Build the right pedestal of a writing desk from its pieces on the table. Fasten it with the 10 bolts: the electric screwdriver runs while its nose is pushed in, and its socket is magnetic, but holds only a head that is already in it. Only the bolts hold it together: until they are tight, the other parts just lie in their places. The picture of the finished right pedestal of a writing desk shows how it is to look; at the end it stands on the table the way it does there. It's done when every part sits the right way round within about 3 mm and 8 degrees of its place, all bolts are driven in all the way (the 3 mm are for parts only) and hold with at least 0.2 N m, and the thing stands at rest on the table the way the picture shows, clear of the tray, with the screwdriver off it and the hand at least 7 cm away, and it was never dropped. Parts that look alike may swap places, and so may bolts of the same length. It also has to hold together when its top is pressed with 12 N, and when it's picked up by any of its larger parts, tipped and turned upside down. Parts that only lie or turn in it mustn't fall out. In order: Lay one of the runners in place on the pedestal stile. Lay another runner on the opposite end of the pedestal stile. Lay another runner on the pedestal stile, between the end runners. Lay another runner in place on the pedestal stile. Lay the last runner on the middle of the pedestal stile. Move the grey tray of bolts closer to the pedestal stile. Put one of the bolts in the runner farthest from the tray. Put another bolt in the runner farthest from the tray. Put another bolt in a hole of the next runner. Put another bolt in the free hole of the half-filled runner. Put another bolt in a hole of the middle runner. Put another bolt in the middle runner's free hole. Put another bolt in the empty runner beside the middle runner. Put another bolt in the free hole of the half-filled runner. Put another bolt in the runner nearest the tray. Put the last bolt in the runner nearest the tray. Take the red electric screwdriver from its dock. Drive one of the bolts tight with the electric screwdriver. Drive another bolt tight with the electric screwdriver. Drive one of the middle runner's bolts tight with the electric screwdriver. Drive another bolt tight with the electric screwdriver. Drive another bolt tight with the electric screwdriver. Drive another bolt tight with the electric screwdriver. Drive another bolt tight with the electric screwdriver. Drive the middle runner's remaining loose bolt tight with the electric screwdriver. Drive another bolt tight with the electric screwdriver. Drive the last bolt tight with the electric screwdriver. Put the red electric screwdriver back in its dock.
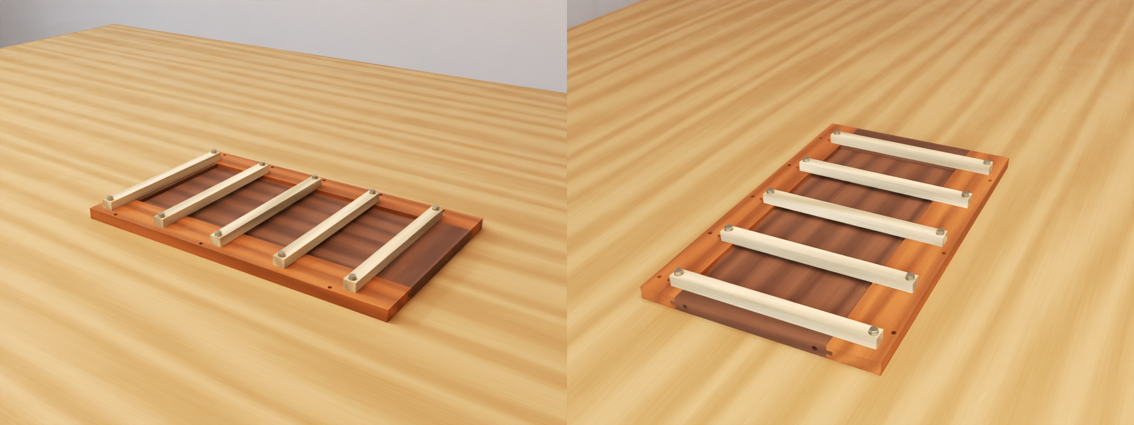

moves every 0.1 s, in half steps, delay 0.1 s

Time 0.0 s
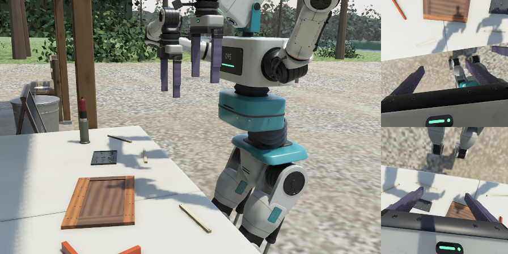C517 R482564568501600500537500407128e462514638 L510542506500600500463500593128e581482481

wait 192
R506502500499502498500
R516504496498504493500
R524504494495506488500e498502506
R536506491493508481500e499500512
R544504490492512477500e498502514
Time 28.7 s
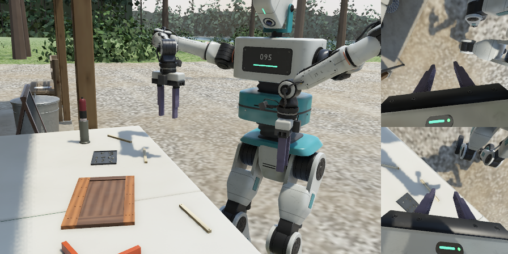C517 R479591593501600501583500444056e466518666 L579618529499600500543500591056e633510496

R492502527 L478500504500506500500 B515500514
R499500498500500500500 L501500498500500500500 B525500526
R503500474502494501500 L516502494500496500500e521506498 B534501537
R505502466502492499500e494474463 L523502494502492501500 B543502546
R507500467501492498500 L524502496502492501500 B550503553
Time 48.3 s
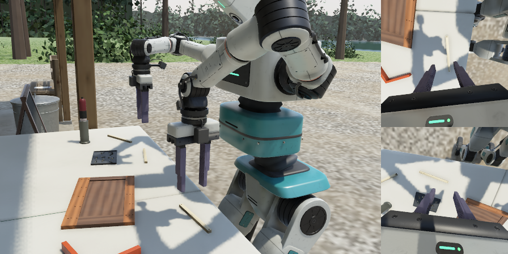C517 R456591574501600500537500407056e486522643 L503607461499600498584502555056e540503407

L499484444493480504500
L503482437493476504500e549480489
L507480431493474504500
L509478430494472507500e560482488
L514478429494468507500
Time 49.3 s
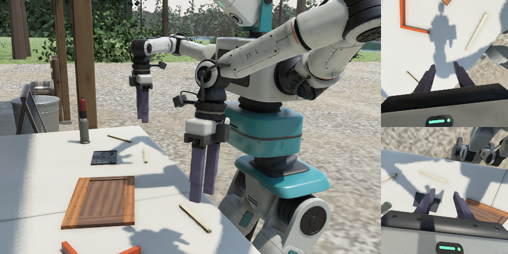C517 R456591574501600500537500407056e486522643 L509596427493599489544513589056e573499400

L530496469510466507500e571532491
L526502480515468506500e567540492
L520506495517468507500
L516510509519472507500e552558494
L511514520521478506500
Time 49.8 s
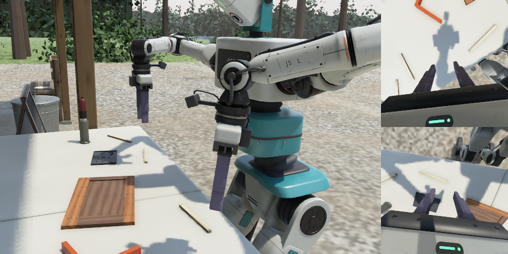C517 R456591574501600500537499407056e486522643 L516596420488599498512503599056e593510397

L504518530521484506500e531570494
L497520539521492506500e521578493
L493522548522500504500e506582493
L489522555518508503500
L485522560516514502500e477580493
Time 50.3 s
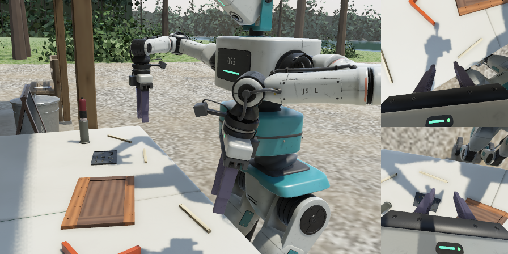C517 R456591574501600500537500407056e486522643 L516600429481597517501482598056e601529395

L483518562512520501500e464570494
L480518563510526503500e452564495
L479516567506530502500e443558496
L481510565503532503500e436548498
L483508562499534502500e432534499
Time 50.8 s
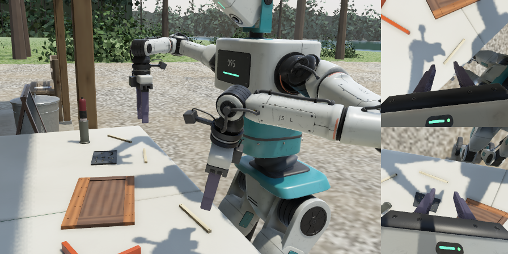C517 R456591574501600500537500407056e486522643 L512606446485594531521472594056e590549394

L486508558496536501500e425526502
L487504552493538502500e425514502
L489504545491536504500e426508504
L491502539489534503500e427500506
L493500531487532503500e431492508
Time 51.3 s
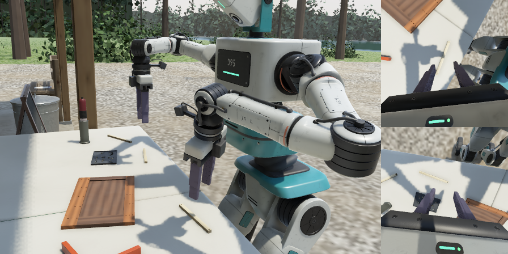C517 R456591574501600500537500407056e486522643 L508608462494595530553477582056e569555394

L493502523485532502500e435486509
L495502517485530502500e439482510
L497500512483526501500e445478511
L496500505483524501500e451478511
L495500503485520502500e459478511
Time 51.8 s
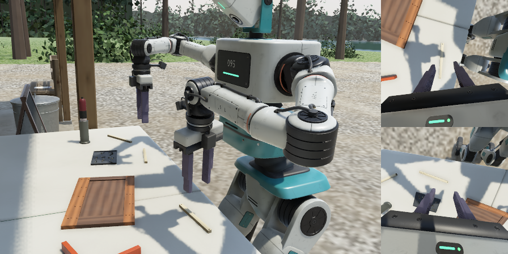C517 R456591574501600500537500407056e486522643 L506608468500599516575490565056e552551397

L496500499485518500500e466480511
L497498497487516501500
L499500498489512501500e477484506
L499500498492508500500
L499498498494506500500
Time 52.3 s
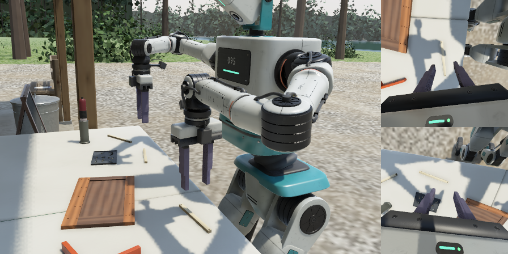C517 R456591574501600500537500407056e486522643 L505608467500600503585498553056e542546400

hold
hold
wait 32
L500500500500500500480
L500506500
L500516500
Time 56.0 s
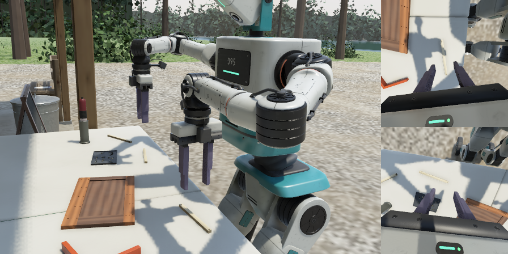C517 R456591574501600500537500407056e486522643 L505608467500600501586500551056e541545401

L500528500500502500500
L500540500e502512501
L500552500
L498558499
L498558499
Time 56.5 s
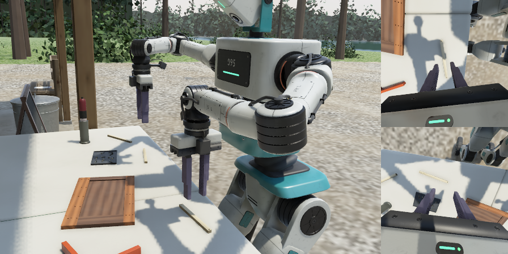C517 R456591574501600500537500407056e486522643 L505617467500600500587500550036e541549401

L500554500499502502500
L500544500
L500532500
L500522500
L498512499500500500500
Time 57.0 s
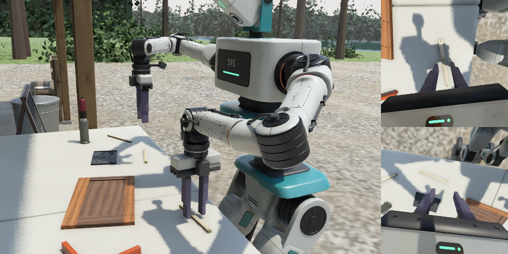C517 R456591574501600500537500407056e486522643 L505630467500600500587500549036e543555402

L500506500
hold
L500500500
L500500500500500500464
hold
hold
